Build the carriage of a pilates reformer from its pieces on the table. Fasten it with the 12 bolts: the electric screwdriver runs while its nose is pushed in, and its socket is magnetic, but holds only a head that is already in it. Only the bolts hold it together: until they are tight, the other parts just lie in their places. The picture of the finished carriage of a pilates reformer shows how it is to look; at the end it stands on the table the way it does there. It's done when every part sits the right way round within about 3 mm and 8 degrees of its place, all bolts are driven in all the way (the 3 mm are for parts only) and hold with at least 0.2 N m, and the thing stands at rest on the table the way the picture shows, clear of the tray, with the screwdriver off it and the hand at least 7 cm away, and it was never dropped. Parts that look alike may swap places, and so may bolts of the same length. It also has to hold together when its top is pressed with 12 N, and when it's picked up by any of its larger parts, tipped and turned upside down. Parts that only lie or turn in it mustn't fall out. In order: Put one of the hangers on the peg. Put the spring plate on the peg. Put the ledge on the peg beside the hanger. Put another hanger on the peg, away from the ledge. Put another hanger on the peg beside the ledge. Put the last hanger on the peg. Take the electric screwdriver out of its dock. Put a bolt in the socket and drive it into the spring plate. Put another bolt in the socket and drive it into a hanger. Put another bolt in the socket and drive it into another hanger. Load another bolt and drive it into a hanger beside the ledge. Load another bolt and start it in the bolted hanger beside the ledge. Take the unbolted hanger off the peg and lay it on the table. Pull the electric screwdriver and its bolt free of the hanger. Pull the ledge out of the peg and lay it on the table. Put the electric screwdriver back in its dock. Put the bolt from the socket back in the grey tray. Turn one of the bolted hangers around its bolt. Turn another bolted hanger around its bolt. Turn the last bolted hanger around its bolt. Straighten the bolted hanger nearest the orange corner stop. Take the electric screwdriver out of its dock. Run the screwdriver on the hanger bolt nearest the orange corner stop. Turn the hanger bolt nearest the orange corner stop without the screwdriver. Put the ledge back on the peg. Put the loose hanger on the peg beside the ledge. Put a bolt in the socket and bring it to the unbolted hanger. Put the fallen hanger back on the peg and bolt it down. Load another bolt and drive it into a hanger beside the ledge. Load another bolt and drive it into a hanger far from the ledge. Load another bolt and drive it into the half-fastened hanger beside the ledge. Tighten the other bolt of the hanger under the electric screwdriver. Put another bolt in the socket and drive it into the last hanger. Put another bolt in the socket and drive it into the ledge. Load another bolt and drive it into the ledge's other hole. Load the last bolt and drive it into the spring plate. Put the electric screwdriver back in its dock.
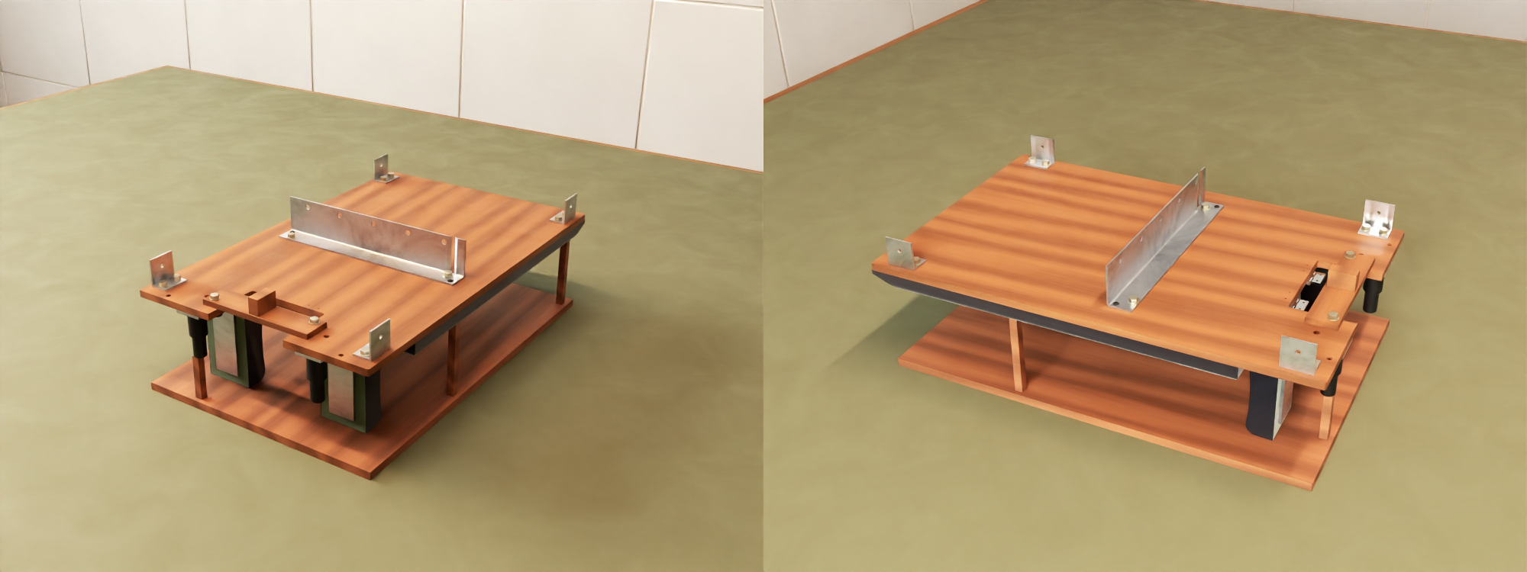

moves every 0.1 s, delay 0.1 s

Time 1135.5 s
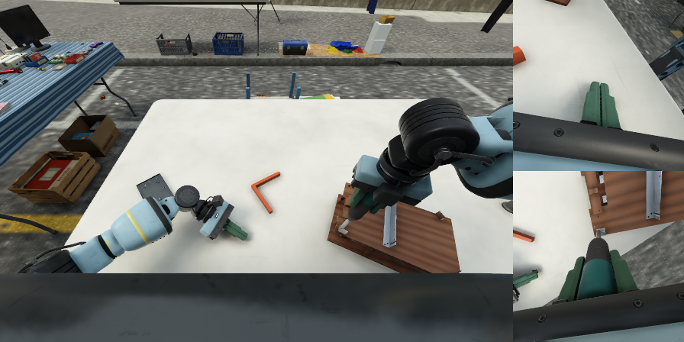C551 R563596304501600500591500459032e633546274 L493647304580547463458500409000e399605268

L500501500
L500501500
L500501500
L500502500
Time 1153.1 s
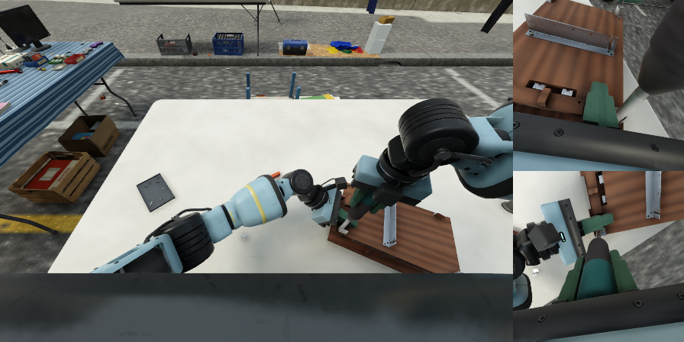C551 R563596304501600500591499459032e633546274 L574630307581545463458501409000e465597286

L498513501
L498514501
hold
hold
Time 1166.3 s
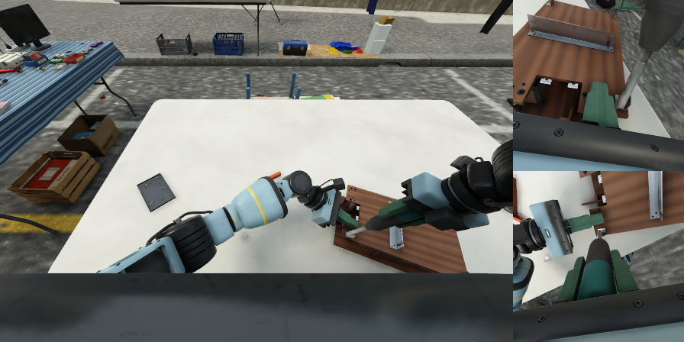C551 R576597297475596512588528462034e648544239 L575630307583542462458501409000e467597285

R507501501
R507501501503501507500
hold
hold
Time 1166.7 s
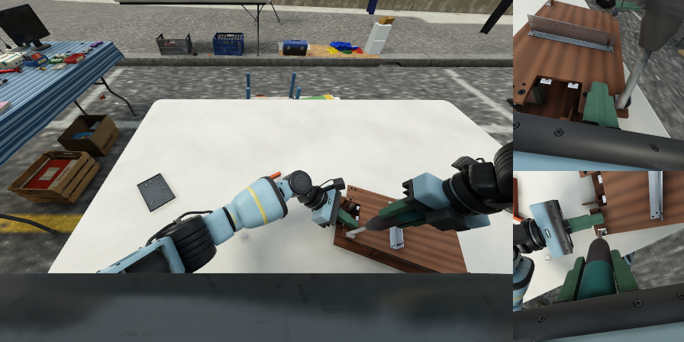C551 R577597297474596513588529461034e648544238 L575630307583542462458501409000e467597285

hold
R507501500504501507500
R509501500504501508500
R510502499504501509500
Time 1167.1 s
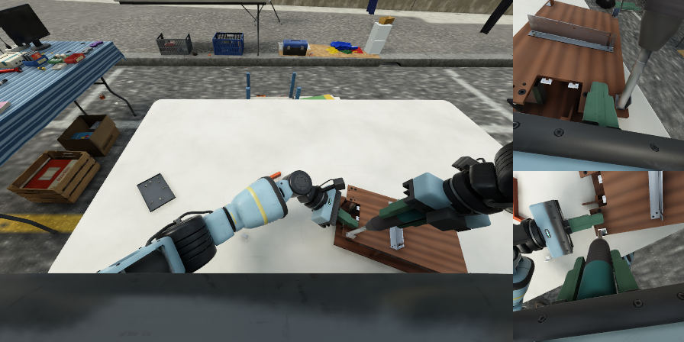C551 R577597297473595513587530461034e648544237 L575630307583542462458501409000e467597285

R510502499505501509500
R509502499
hold
hold
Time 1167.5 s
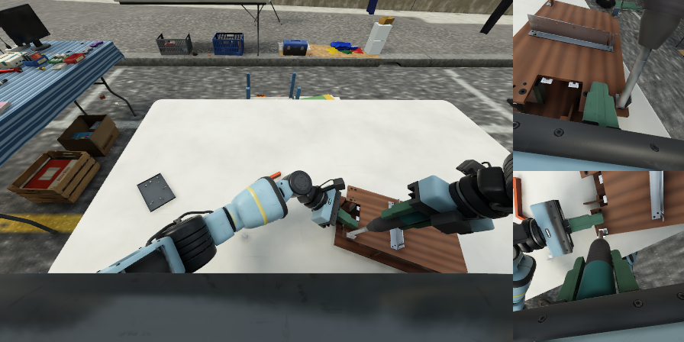C552 R577598294470594514587533463035e648543231 L574630304583542463459501409000e466597281

hold
hold
hold
hold
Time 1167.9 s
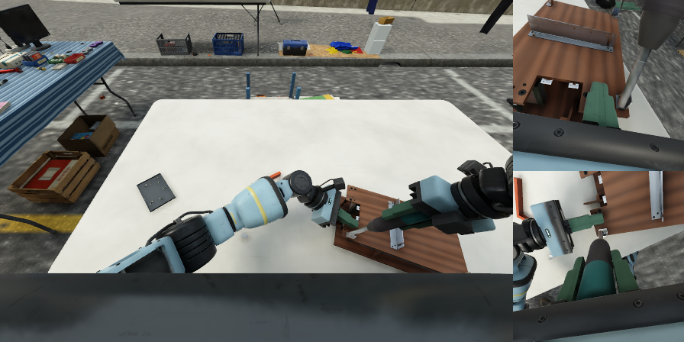C551 R578597297470594515586533462035e648543233 L575630307583542462458502409000e467597285

hold
hold
hold
hold
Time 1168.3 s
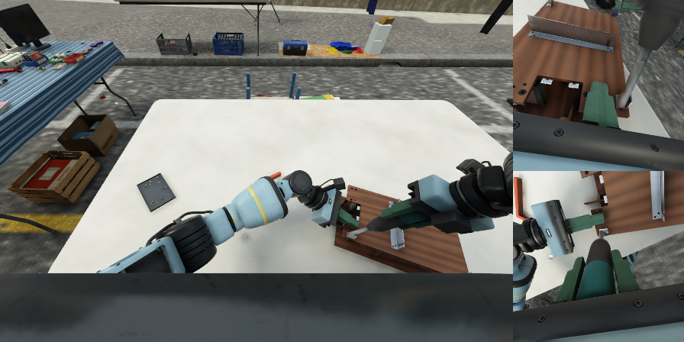C552 R577597295470594514587533463035e648543232 L574630304583542463459502409000e466597281

hold
hold
hold
hold
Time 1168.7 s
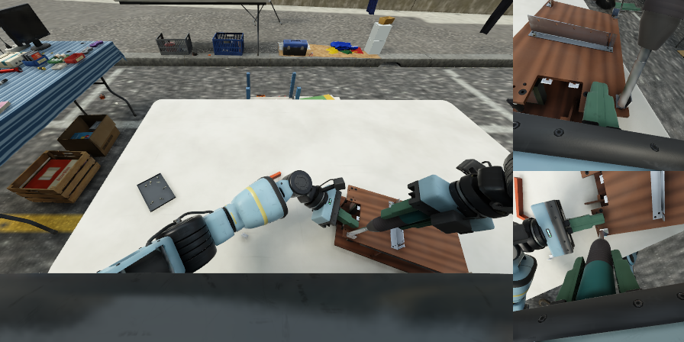C552 R577597295470594514587533463036e648543232 L574630304583542463459502409000e466597281

hold
hold
hold
hold
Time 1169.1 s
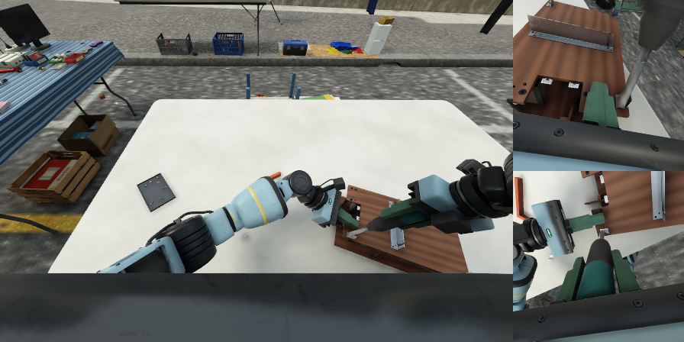C552 R577597295470594514587533463036e648543232 L574630304583542463459502409000e466597281

hold
hold
hold
hold
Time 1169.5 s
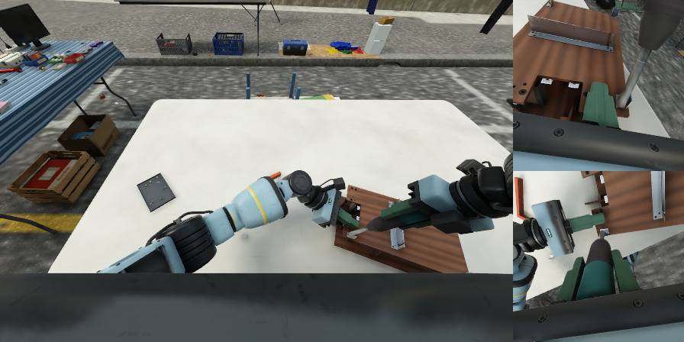C552 R577597295470594515587533463036e648543232 L574630304583542463459502409000e466597281

hold
hold
hold
hold
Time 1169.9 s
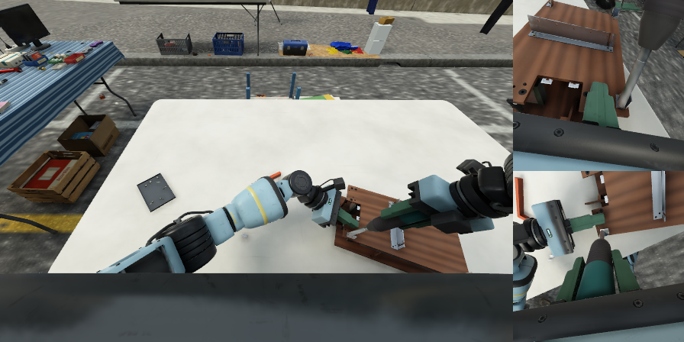C552 R577597295470594515587533463036e648543232 L574630304583542463459502409000e466597281

hold
hold
hold
hold
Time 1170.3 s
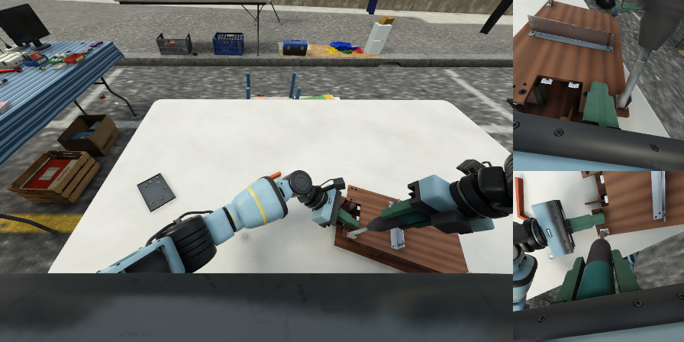C552 R577597295470594515587533463036e648543232 L574630304583542463459502409000e466597281

hold
hold
hold
hold
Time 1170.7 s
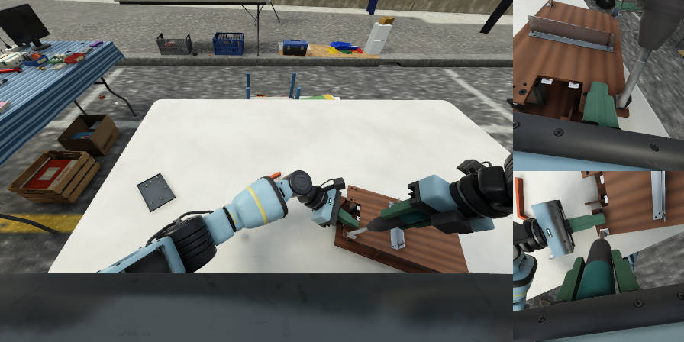C552 R577597295470594515587533463036e648543232 L574630304583542463459502409000e466597281

hold
hold
hold
hold
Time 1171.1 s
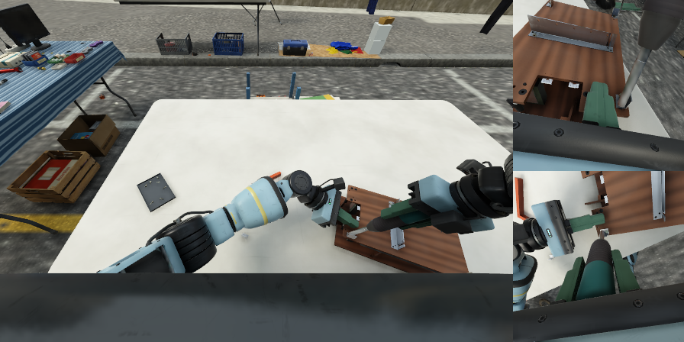C552 R577597295470594515587533463036e648543232 L574630304583542463459502409000e466597281

hold
hold
hold
hold
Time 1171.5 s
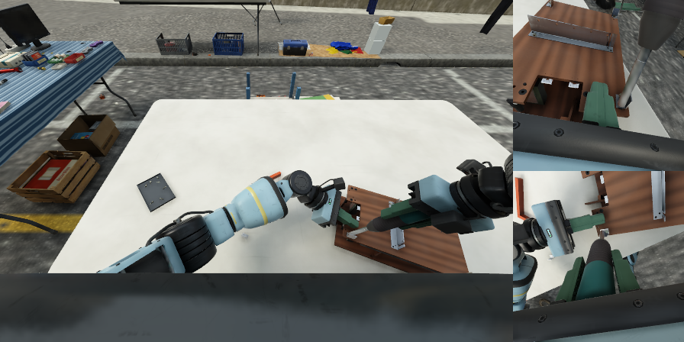C552 R577597295470594515587533463036e648543232 L574630304583542463459502409000e466597281

hold
hold
hold
hold
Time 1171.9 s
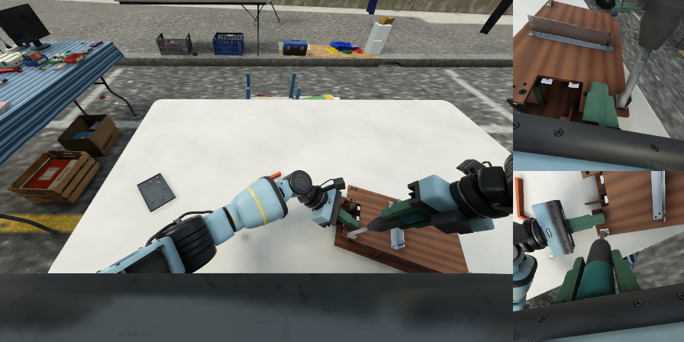C552 R577597295470594515587533463036e648543232 L574630304583542463459502409000e466597281

hold
hold
hold
hold
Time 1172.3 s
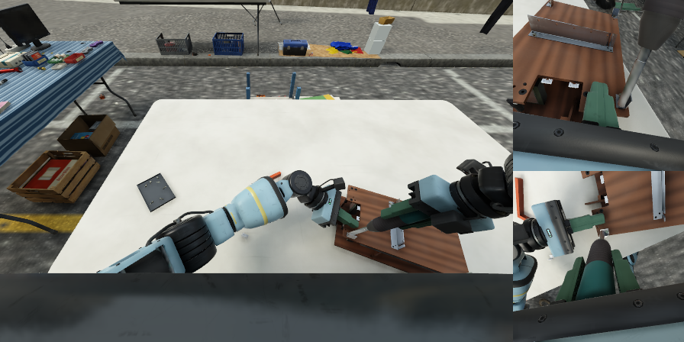C552 R577597295470594515587533463036e648543232 L574630304583542463459502409000e466597281

hold
hold
hold
hold
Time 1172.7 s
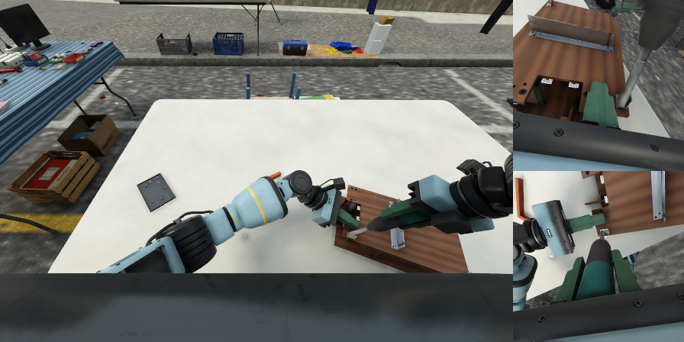C552 R577597295470594515587533463036e648543232 L574630304583542463459502409000e466597281

hold
hold
hold
hold
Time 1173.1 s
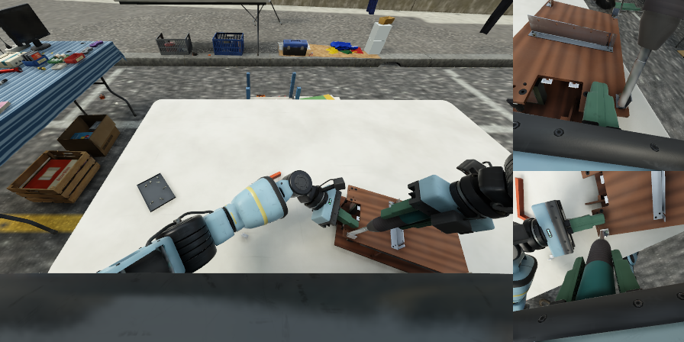C552 R577597295470594515587533463036e648543232 L574630304583542463459502409000e466597281

hold
hold
hold
hold
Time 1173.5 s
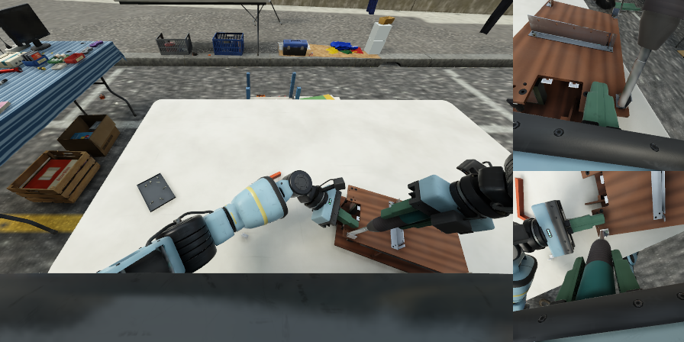C552 R577597295470594515587533463036e648543232 L574630304583542463459502409000e466597281

hold
hold
hold
hold
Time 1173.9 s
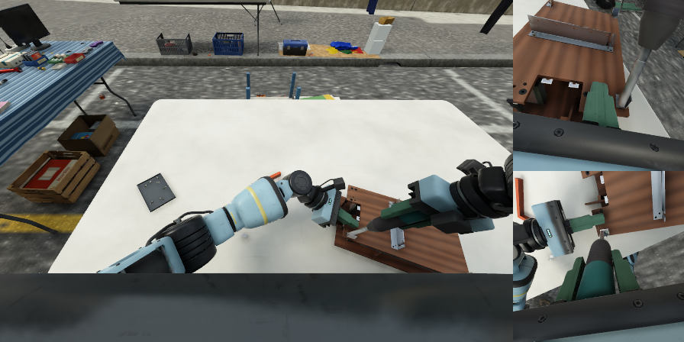C552 R577597295470594515587533463036e648543232 L574630304583542463459502409000e466597281

hold
hold
hold
hold
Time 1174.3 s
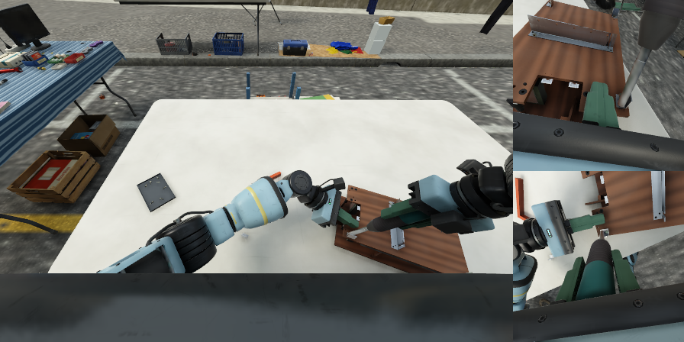C552 R577597295470594515587533463036e648543232 L574630304583542463459502409000e466597281

hold
hold
hold
hold
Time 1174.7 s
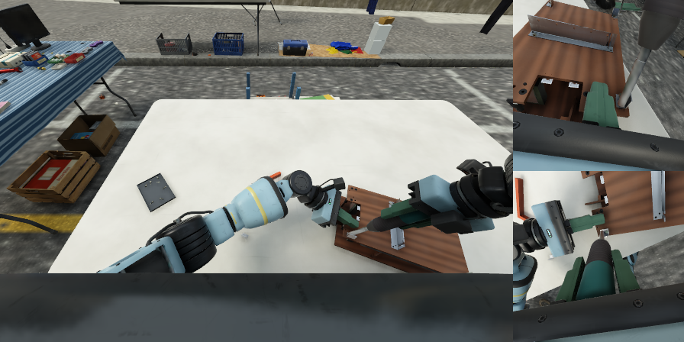C552 R577597295470594515587533463036e648543232 L574630304583542463459502409000e466597281

hold
hold
hold
hold
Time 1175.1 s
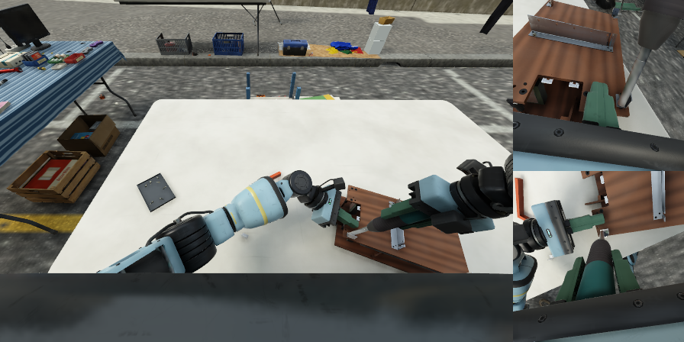C552 R577597295470594515587533463036e648543232 L574630304583542463459502409000e466597281

hold
hold
hold
hold
